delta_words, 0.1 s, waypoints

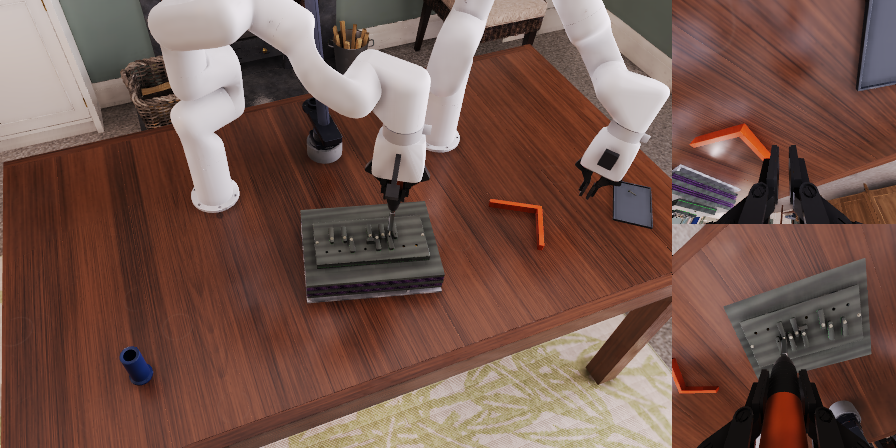R 128 847 798, 0 100 -1, -98 0 20, 30. L 629 999 945, -24 95 -22, 83 8 -56, 10. Camera 1861, 0 77 64, 100 -1 0

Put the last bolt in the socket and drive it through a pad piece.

R left 1 up 1 close 30 L right 90 down 20 away 30 tipaway 9 ccw 39 tipright 2
